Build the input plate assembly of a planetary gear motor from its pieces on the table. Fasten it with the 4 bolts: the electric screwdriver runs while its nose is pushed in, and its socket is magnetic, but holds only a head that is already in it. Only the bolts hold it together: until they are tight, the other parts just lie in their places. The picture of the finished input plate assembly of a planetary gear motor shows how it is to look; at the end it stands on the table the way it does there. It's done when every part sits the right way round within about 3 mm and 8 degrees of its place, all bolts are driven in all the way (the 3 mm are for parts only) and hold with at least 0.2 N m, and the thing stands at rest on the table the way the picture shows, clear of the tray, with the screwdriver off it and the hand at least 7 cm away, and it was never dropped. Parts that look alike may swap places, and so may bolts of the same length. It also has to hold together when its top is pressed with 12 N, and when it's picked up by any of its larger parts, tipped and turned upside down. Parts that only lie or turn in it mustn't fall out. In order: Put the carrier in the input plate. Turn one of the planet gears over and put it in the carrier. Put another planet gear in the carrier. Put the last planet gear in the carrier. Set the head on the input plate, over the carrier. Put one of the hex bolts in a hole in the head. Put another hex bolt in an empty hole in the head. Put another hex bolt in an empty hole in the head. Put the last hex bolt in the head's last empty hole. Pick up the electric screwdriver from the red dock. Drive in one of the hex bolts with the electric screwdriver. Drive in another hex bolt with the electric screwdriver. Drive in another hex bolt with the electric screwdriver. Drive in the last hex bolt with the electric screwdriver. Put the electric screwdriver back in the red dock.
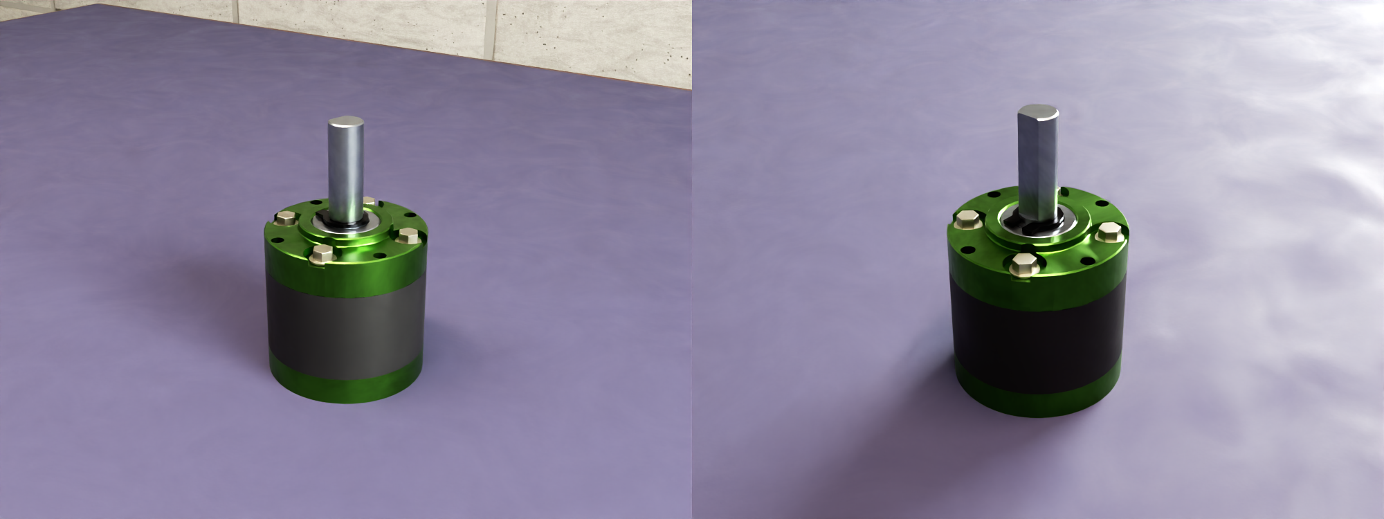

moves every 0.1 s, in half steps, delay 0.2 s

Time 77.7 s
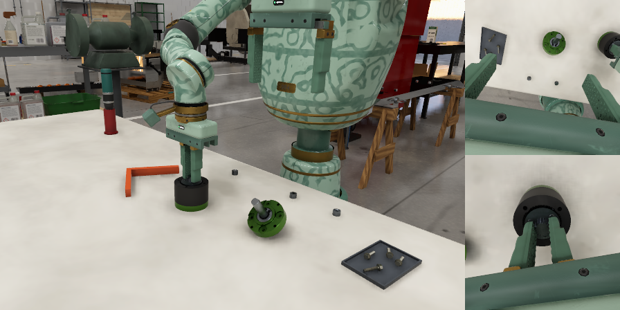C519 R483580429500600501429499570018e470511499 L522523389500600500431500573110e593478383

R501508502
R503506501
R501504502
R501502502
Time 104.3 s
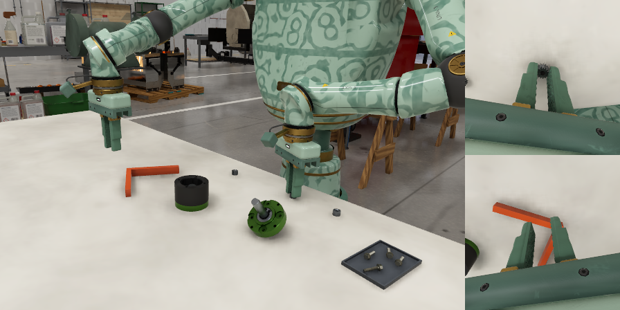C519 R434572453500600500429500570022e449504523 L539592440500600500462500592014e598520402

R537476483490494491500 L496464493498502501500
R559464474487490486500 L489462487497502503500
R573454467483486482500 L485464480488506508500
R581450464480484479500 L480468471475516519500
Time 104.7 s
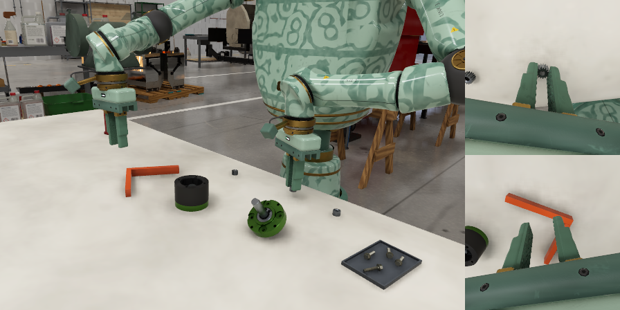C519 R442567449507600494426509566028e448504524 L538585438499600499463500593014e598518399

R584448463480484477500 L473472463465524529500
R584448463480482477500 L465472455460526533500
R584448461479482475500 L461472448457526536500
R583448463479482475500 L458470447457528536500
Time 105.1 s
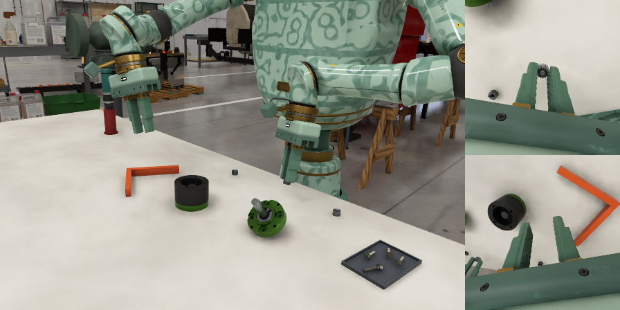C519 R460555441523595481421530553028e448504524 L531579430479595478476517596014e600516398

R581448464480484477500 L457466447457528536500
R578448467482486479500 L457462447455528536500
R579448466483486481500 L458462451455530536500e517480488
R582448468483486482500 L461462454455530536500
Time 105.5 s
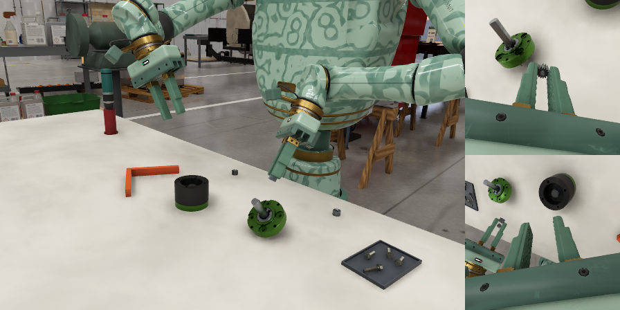C519 R478544433542586472422550538028e450505520 L522571418449575457487543590014e604514397

R582446468483486481500 L467462459457528536500
R579446466482484479500 L475462464457528536500e518480490
R580450468480484479500 L479460469455530536500
R578448469480484479500 L483458474455530536500
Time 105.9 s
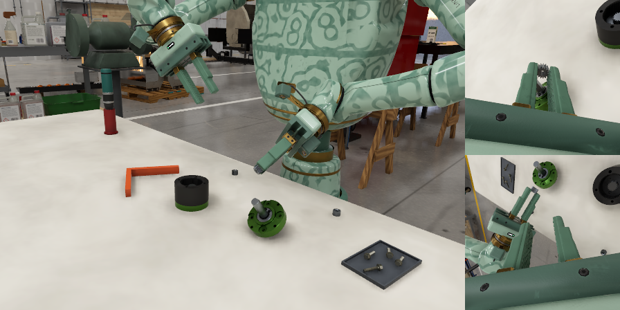C519 R496533426557575467427565522028e454507514 L515563409423542451490567574014e608510394

R576450470482486479500 L489456480457528536500
R574462468483488482500 L495456485457528536500e504488492
R564480472487490487500 L499454492457530536500
R546498480 L506452498457530536500
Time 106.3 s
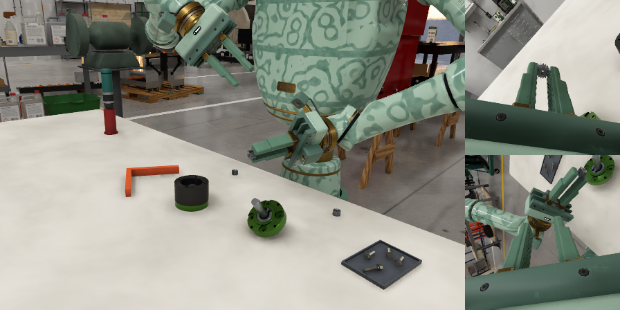C519 R513522419571561465436577504028e461509506 L512553405408504462483584551014e610507393

R526506489497500497500 L514452504457528536500
R512504498 L523452511457528534500e497492497
R504500501500500500500 L527452516457528534500
R502500499 L532450519457528536500
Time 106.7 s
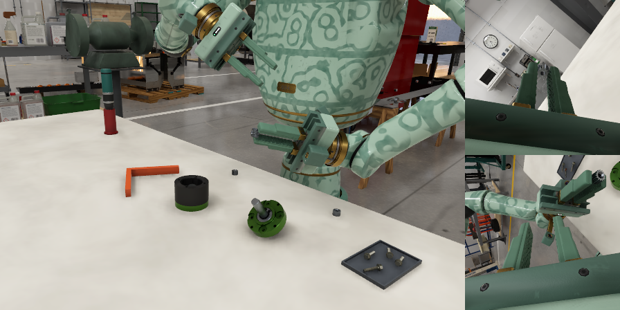C519 R519523416574558464438579500028e465511504 L515543405405471487469591527014e611505392

R502500499 L537452521457528536500
L539454522457528536500
L537460523464524531500
L530468519474518524500
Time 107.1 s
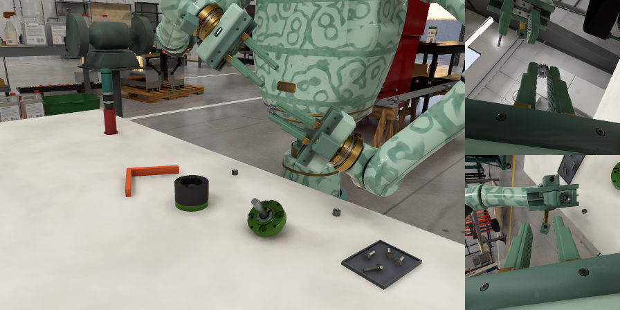C519 R520523415573558465438579501028e465511503 L523533410417449520449586507014e611503391

L519480513484510514500
L508490506492504507500
hold
hold
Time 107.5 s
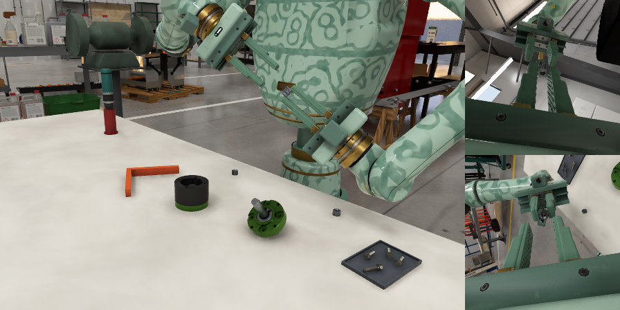C519 R520523415573558465438579501028e465511503 L528529413425443535440580500014e611502391

hold
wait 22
R504502499
R513508495
R523514492500498500500
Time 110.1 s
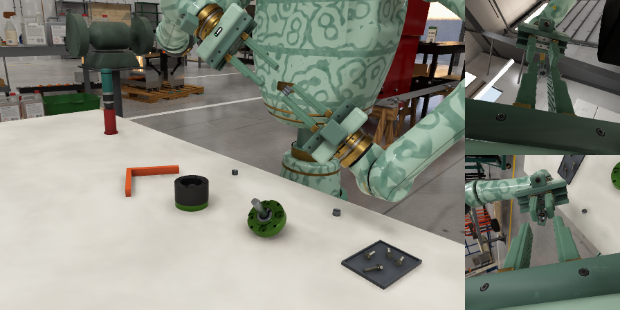C519 R520523415573558465438579501028e465511503 L528529413426443535439580500014e611502391

R526516489
R524516490501498497500
R519512494
R513508495
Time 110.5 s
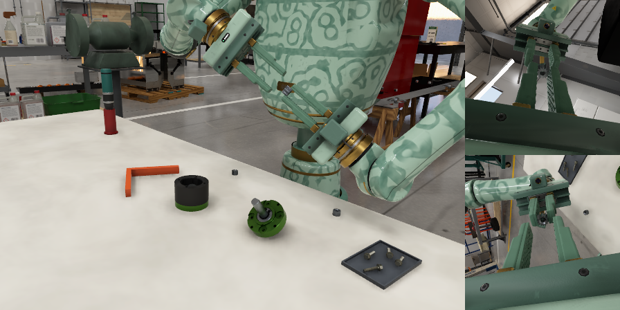C519 R525526413574558466439579500028e469512501 L528529413426443535439580500014e611502391

R508506497
hold
hold
R502500499500500500472
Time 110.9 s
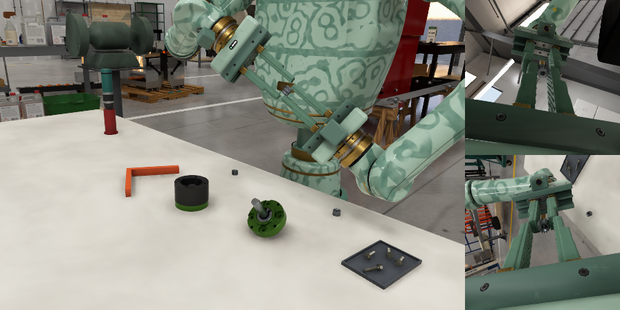C519 R527528412575557466439579500028e471513500 L528529413426443535439580500014e611502391

hold
hold
hold
hold
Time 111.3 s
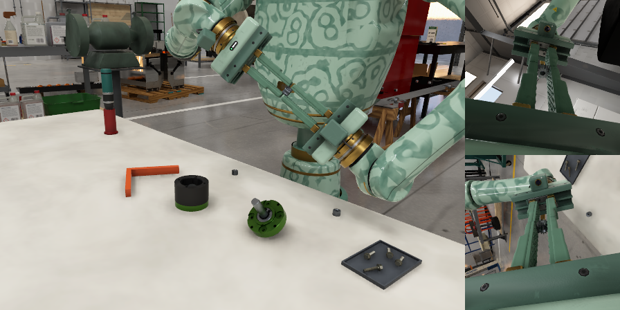C519 R527528412575557466439579500014e471513500 L528529413426443535439579500014e611502391

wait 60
L501498502498502501514
L501498502498502501512
R501500502 L501500502500500500500
hold
hold
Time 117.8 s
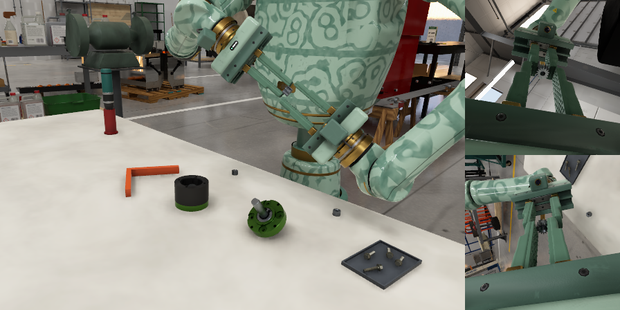C519 R527528412575557466439579500014e471513500 L528529413426443536439579500026e611502391

L508504497e496500499
L520516491
L528524484
L527528480502498499518
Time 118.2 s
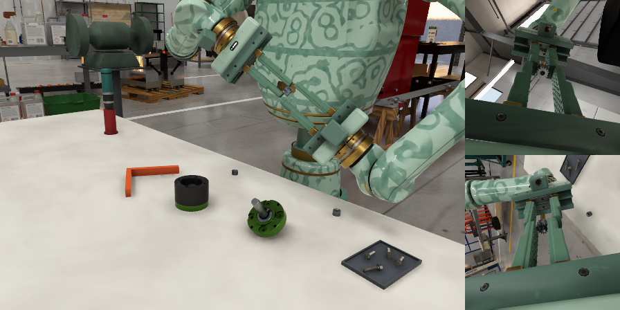C519 R527528412575557466439579500014e471513500 L529530412426443535439579500026e611502391

R492496503501500502500 L512530475512492492500
R482494508501500504500 L492528469526484483500
R468510513505502515500 L477528463536478475500
R456538515513502532500 L467530459543474471500
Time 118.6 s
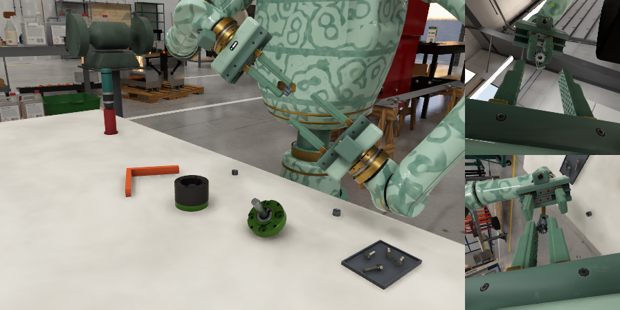C519 R526528413574558466438579501014e469512500 L533536407422444529443582503044e613505393

R447558518519504544500 L466534457544472468500
R438568523522504552500 L469540458546470467500e505492496
R433570527523504555500 L475542464547470465500
R427570527523506555500 L482540472545470465500
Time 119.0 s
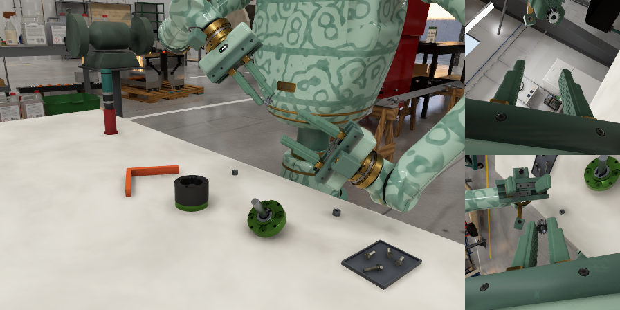C519 R516537416556578472421560510014e465506500 L526543398409459496459589521044e614505393

R426570525523506555500 L494540483544472468500
R428570525523506555500e512486479 L506540494543474471500
R429568526523504555500 L513536500543474471500
R431564526523504555500 L516532505542472469500
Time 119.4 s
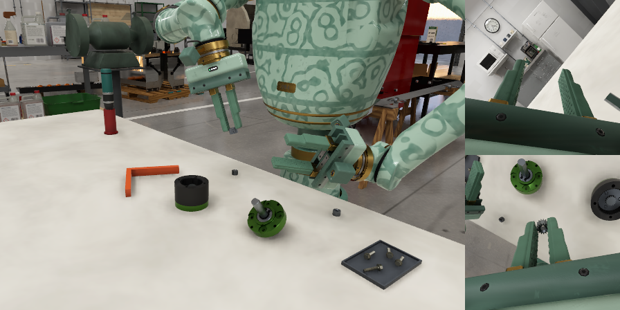C519 R500553422518597486404521520014e464501496 L523552392406488467474586544044e617503393

R438558523523506554500 L520530510544472468500e511484496
R448550520521506548500 L526530514544472468500
R463538515514502535500 L530530519544472468500
R480530511509500520500 L533532523546472467500
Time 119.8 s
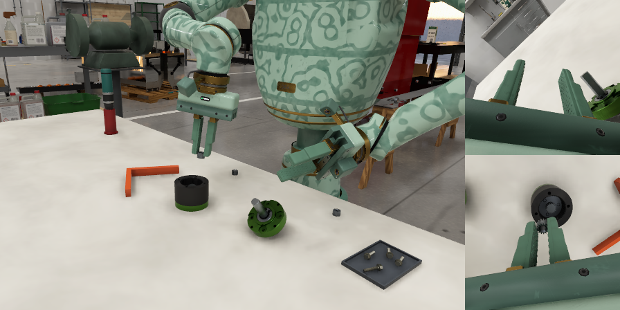C519 R485567427478597504406478524014e471501490 L527559393417523450481573566044e621500393

R490530508 L538530529546472467500e498490494
R495530504501500502500 L541530534546472467500
R496522501 L545530538545472465500
R500512500 L547528539545470465500
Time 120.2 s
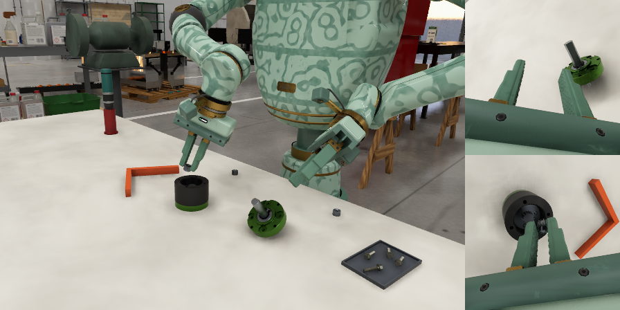C519 R480574429465593510410464523014e475503489 L534566399438559449480551583044e621498392

L548526543544470468500
L549524545544470468500e484490491
L547524543546470467500
L543524540546470467500
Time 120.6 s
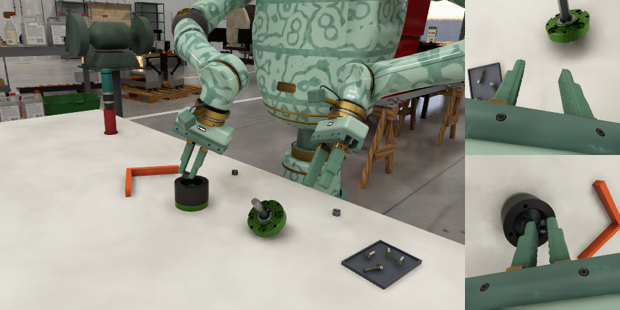C519 R480577429465593509410464523014e476504489 L545572408465586464470527592044e619497391

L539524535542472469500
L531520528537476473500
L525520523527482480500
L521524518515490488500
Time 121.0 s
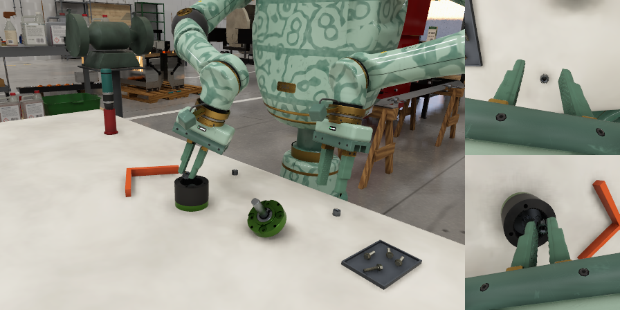C519 R480577429465593509410464523014e476504489 L554578416492599490455505589044e617496389

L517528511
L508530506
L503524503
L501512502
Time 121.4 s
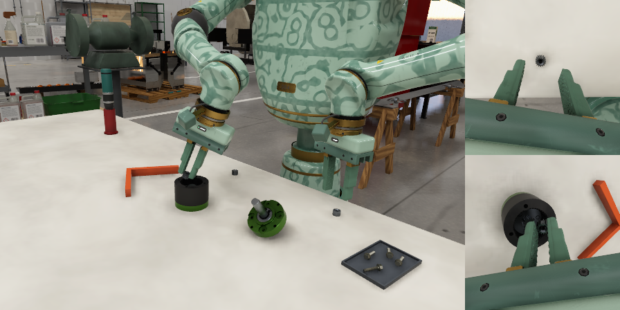C519 R480577429465593509410464523014e476504489 L558583420500600500450500587044e616498390

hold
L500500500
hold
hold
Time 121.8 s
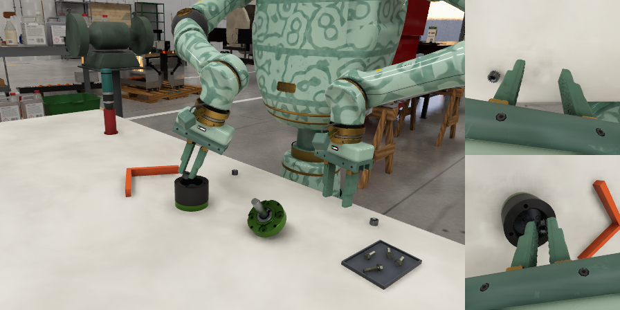C519 R480577429465593509410464523014e476504489 L558586420500600500450500586044e616499391

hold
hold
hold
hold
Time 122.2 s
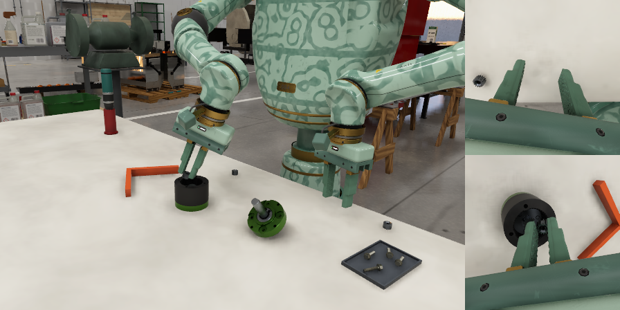C519 R480577429465593509410464523014e476504489 L558586420500600500450500586044e616499391

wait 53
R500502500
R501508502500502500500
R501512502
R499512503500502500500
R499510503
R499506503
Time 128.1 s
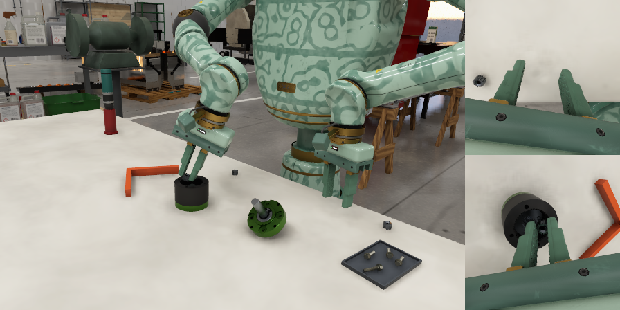C519 R480579429465593510410464524014e477505489 L558586420500600500450500586044e616499391

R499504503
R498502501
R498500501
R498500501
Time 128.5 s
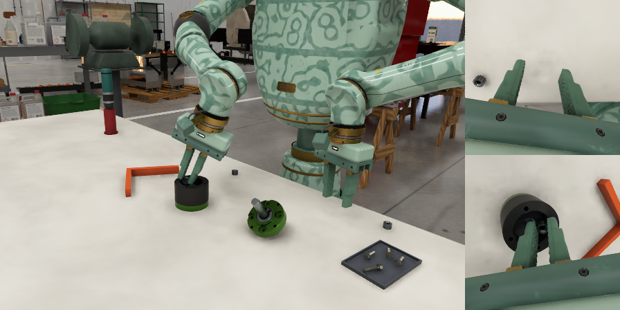C519 R479580429465593510410464524014e477506489 L558586420500600500450500586044e616499391

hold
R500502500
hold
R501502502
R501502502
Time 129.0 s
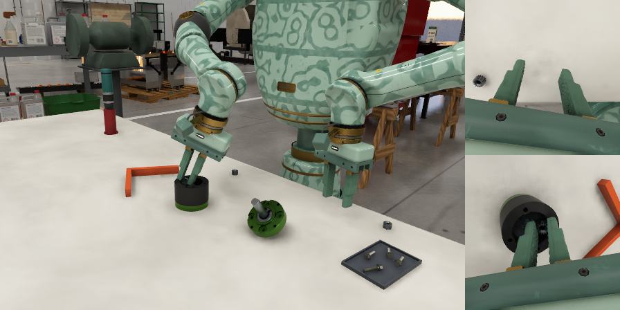C519 R479581429465593510410464525014e478506489 L558586420500600500450500586044e616499391

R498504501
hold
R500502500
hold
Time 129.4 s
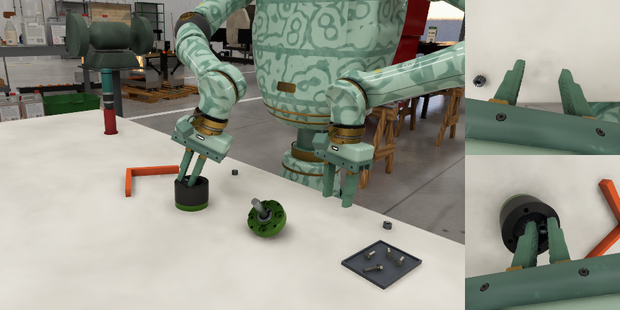C519 R479582429465593510410464525014e478506489 L558586420500600500450500586044e616499391

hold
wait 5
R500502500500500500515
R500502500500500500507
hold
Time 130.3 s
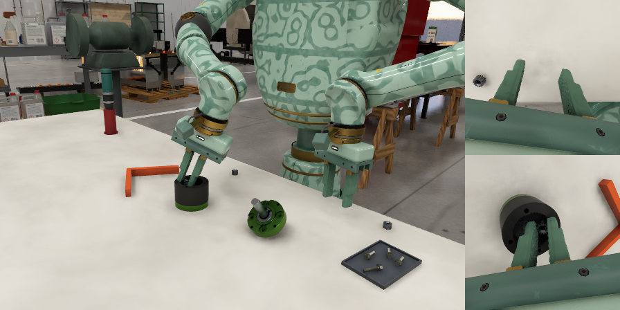C519 R479581429464593510410463524021e478506489 L558586420500600500450500586044e616499391

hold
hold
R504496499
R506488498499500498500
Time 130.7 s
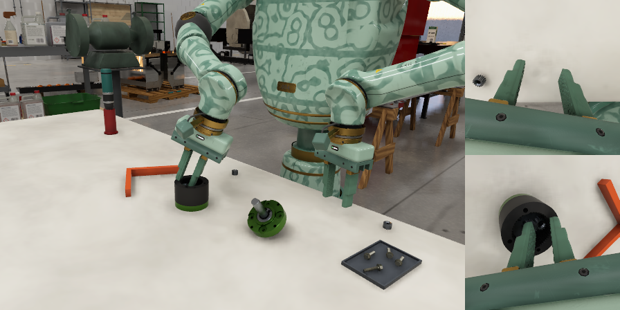C519 R479581430465593510410463525021e478506489 L558586420500600500450500586044e616499391

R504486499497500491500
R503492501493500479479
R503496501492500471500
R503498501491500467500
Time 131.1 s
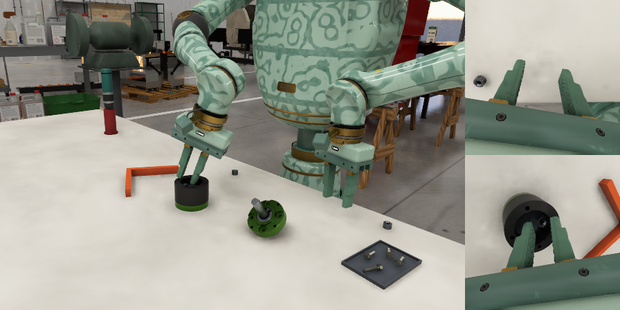C519 R480579429472596508408471525016e474506491 L558586420500600500450500586044e616499390

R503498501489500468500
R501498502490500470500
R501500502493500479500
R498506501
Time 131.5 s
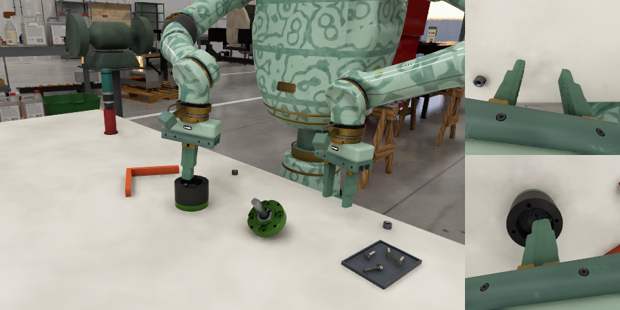C519 R481579429496600501404496527000e467507498 L558586420500600500450500586044e616499390

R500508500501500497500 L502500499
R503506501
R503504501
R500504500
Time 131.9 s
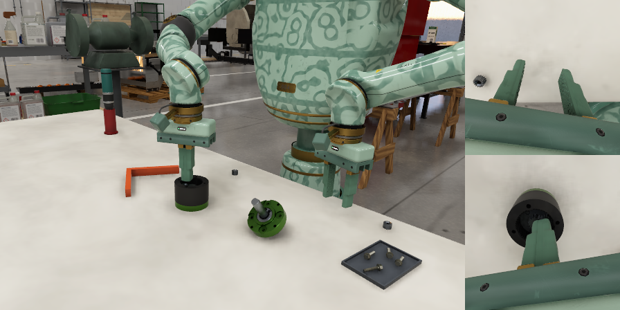C519 R480580429500600500404500526000e467508499 L558586420500600500450500586044e616499391

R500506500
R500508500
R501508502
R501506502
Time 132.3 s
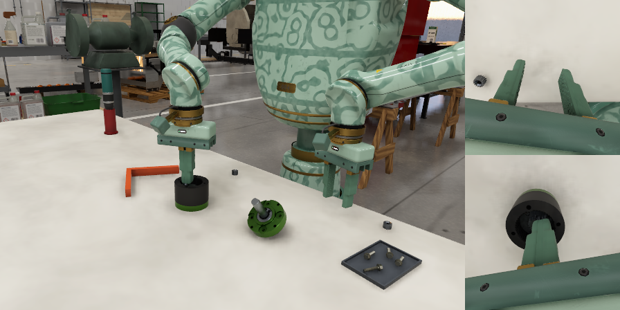C519 R480582429500600500404500526000e468509498 L558586420500600500450500586044e616499391

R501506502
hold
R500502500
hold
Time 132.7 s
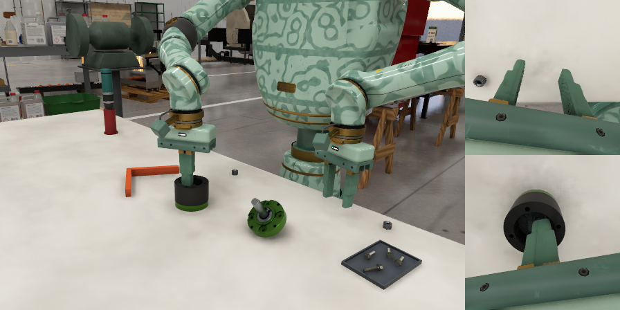C519 R480583430500600500404500526000e468509499 L558586420500600500450500586044e616499391

hold
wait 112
R500492500 L508498497500498500500
R500478500 L520494491500496500500
R498464501 L538486481500490500500
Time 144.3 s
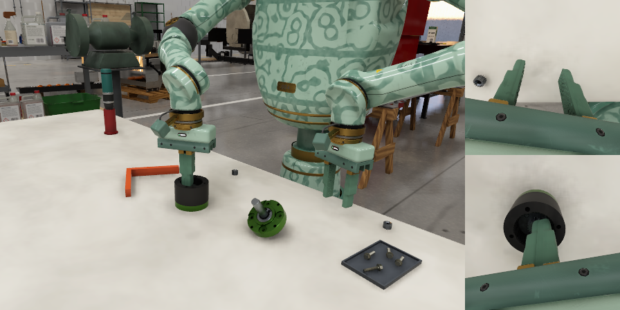C519 R480583430500600500404500526000e468509499 L559586420500600500449500586044e616499391

R493460504 L553482469500484500500
R479466512 L564478463500482500500
R459480522500500500500 L569476462502484499500
R439490531 L562488466502486499500
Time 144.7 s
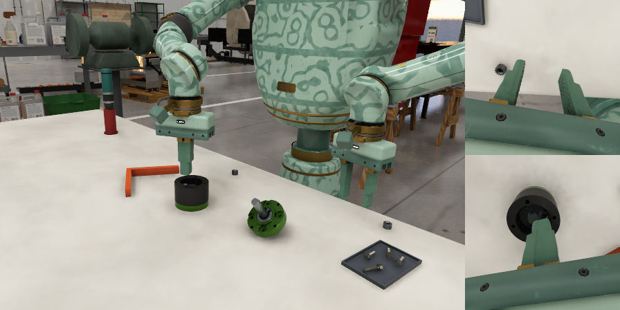C519 R478575431499600500404499526000e464506500 L569582414500600500441500581044e628491392

R425494540 L545508476500488500500
R419494542 L527522487
R419492542 L513526495
R419492542 L506520500
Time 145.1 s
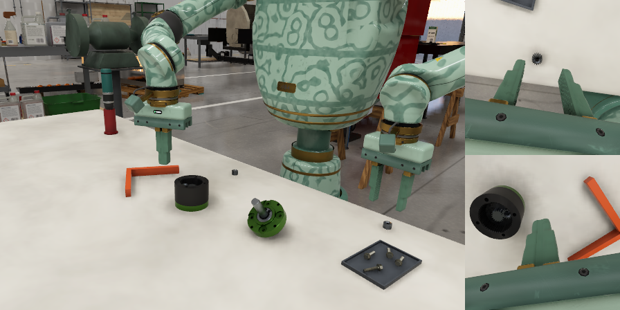C519 R463573439499600500404500526000e456505510 L580583408499600500434499575044e637485395

R417496543
R419496542 L500502500
R423492541
R440492533e481484525 L500502500
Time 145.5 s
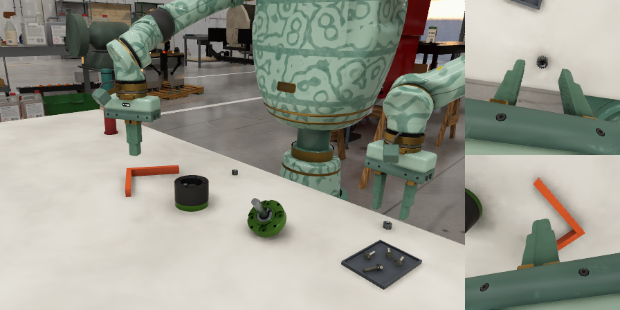C519 R445572448500600500404500526000e450503519 L580586408500600500434500575044e636486395

R460496520
R478498510
R493500504
R498500501
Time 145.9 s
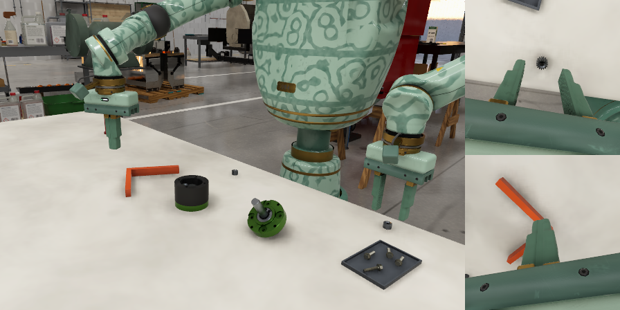C519 R435571453500600500404500526000e447501522 L580586408500600500434500575044e636486395

R498500501
hold
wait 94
L500502500500498500484
L500512500
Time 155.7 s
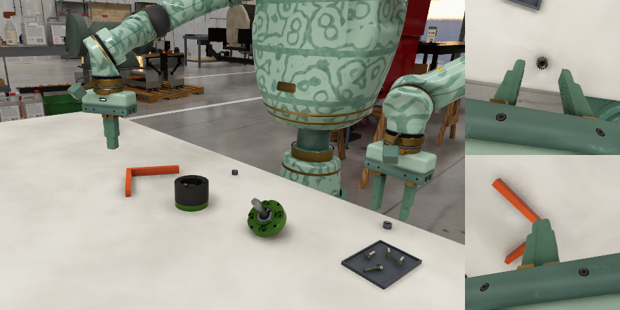C519 R435571453500600500404500526000e447501522 L580586408500600500434500575044e636486395

L500518500
L499520498
L500516500
L500512500
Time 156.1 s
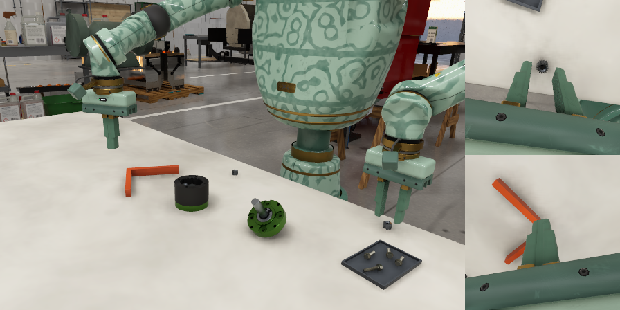C519 R435571453500600500404500526000e447501522 L580590407500600500434500575028e635488395

L500508500
hold
L501502502
hold
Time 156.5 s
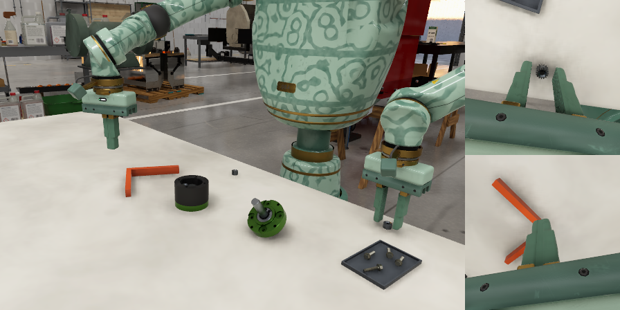C519 R435571453500600500404500526000e447501522 L580592407500600500434500575028e634490394

hold
L500498500500500500472
hold
hold
